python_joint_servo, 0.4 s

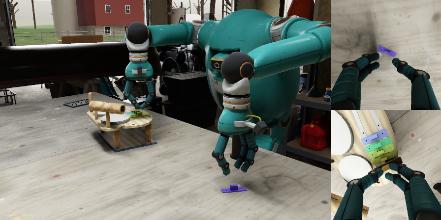R joints 108 28 -68 66 -94 95 91, 571 10 137, 0 -1 -100, -86 50 0, 7, tips 0 -14 145, 12 15 147, -12 5 145. L joints 87 73 -69 71 -87 80 9, 578 419 61, 0 0 -100, 99 -15 0, 28, tips 0 23 146, 12 -22 146, -12 -22 147. Torso joints 416. Base. Camera 1101 837 383, -59 -77 -26, -79 61 -3
right.servo_j([1.883, 0.486, -1.182, 1.147, -1.645, 1.651, 1.582])
right.gripper.move(0.007)
right.move_thumb(0.000, -0.014, 0.145)
right.move_index(0.012, 0.015, 0.147)
right.move_middle(-0.012, 0.005, 0.145)
left.servo_j([1.513, 1.279, -1.213, 1.238, -1.523, 1.403, 0.155])
left.gripper.move(0.028)
left.move_thumb(0.000, 0.023, 0.146)
left.move_index(0.012, -0.022, 0.146)
left.move_middle(-0.012, -0.022, 0.147)
torso.move(0.416)
base.move(0.000, 0.000, 0.000)

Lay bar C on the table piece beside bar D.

right.servo_j([1.877, 0.469, -1.187, 1.132, -1.658, 1.631, 1.601])
right.gripper.move(0.000)
right.move_thumb(0.000, -0.010, 0.143)
right.move_index(0.012, 0.009, 0.145)
left.servo_j([1.512, 1.279, -1.213, 1.238, -1.522, 1.402, 0.155])
left.move_index(0.012, -0.021, 0.146)
